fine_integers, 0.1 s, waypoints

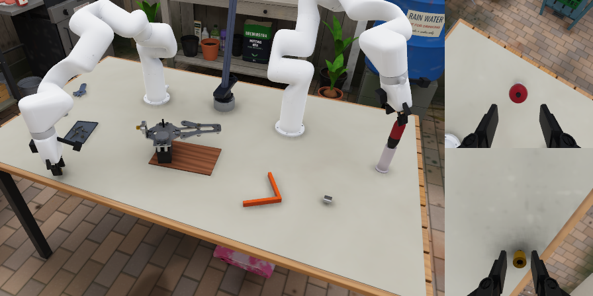R 654 -394 37, 0 1 -100, 87 50 0, 37. L 202 686 254, -20 33 -92, 85 52 1, 62. Camera 1285 499 881, -72 -28 -64, -37 93 0
65388,-39412,3736,-15686,-27172,-57,3702,20172,68579,25435,-13604,-24324,-2790,6182

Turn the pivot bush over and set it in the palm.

65334,-39382,3815,-15685,-27173,-66,0,20129,68565,25511,-13632,-24367,-2768,6181
